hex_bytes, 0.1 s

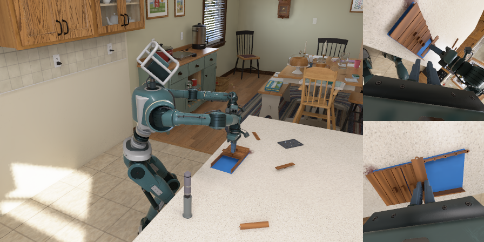R 317 904 1677, 0 100 0, -52 0 -85, 7. L 326 807 1847, -11 68 -72, 13 -71 -69, 17. Base. Camera 985, 0 39 92, 100 0 0

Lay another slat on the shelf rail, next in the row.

7CD83A866800800800FFF800800800800800800D7A800800800
